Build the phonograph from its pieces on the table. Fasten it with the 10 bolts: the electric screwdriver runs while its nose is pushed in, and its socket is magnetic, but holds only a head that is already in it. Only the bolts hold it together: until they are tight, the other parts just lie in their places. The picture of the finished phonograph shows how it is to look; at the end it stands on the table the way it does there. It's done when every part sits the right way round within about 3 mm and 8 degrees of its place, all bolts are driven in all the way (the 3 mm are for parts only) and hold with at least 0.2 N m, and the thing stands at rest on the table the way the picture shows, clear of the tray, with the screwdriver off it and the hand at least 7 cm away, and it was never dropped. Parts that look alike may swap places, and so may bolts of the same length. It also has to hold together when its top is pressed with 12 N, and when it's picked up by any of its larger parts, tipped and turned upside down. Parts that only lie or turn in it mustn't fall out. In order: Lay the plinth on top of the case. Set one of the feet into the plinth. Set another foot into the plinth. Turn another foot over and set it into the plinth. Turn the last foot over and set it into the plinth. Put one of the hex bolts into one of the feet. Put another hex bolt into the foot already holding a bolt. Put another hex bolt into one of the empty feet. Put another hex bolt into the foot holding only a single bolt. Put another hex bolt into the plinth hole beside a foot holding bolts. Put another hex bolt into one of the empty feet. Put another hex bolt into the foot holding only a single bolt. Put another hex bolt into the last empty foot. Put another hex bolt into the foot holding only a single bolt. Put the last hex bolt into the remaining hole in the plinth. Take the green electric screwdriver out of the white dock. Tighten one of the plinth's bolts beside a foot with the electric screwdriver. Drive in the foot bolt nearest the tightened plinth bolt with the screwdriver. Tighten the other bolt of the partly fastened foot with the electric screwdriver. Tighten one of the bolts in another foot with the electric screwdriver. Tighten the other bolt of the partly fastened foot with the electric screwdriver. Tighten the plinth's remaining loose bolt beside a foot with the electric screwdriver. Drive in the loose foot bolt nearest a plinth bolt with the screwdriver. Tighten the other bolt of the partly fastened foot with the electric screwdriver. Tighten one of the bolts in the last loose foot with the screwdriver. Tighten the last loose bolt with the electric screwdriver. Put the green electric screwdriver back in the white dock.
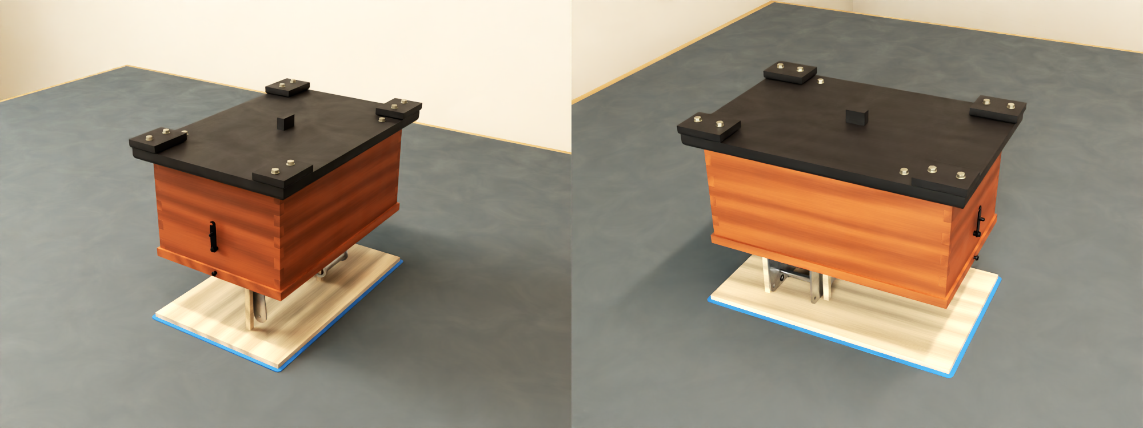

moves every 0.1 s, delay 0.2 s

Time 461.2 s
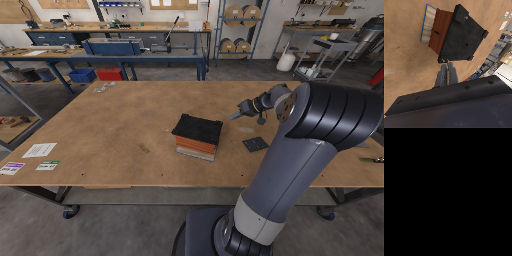C545 R549608377439575525424452457006e552531292 E500545

R487502481510473495500
R487503480511472496500
R487504480511472497500
R487504481511472498500
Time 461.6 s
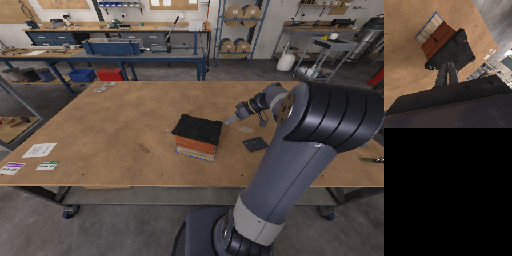C545 R542609369437577511447468422006e550530291 E500545

R488505481511472499500
R488506480511472500500
R489507481510474500500
R492509484508477501500
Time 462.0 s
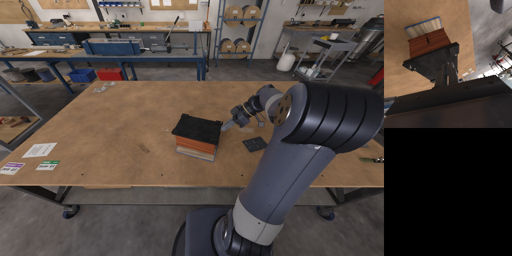C545 R535613362438578496487485402006e548531292 E500545

R494511488507481502500
R496513492505487502500
R498512494503493501500
R499509497501497500500
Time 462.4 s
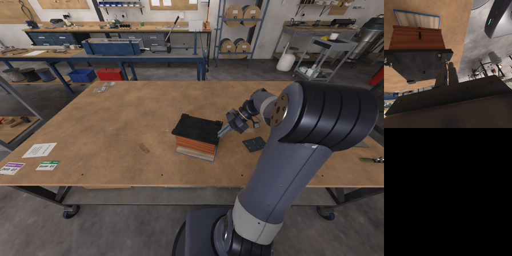C545 R532617356439578486519497402006e547531292 E500545

R500506499
hold
hold
hold
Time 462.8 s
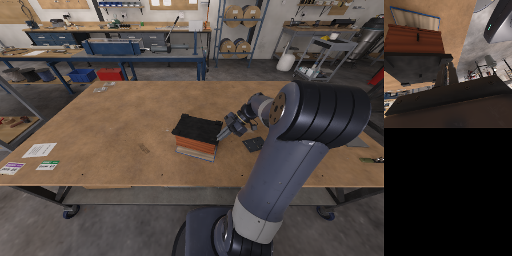C545 R531621355439578484524498403006e547532294 E500545

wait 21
R500500499
R500502500
R500503500
R500504500
R500504500
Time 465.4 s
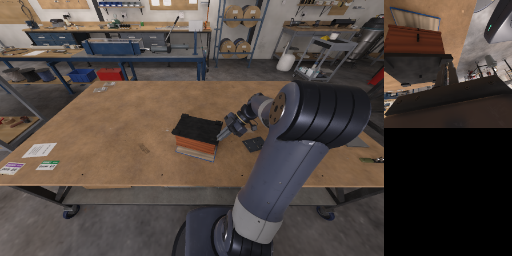C545 R531621355440578484523498403006e547532294 E500545

R500504499
R500503499
hold
hold
